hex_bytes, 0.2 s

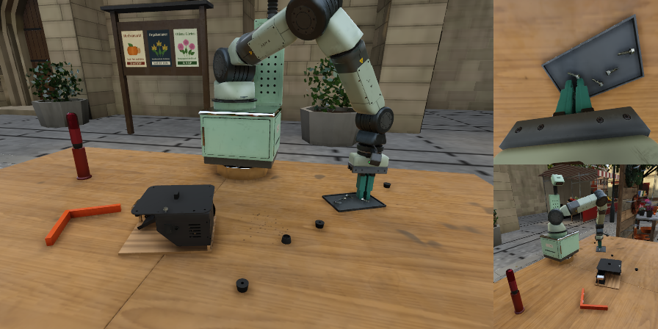R 349 338 720, 0 100 -3, -100 0 6, 8. Camera 353, 0 32 95, 100 0 0

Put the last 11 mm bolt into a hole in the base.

8098057CA8007FF80EFF6
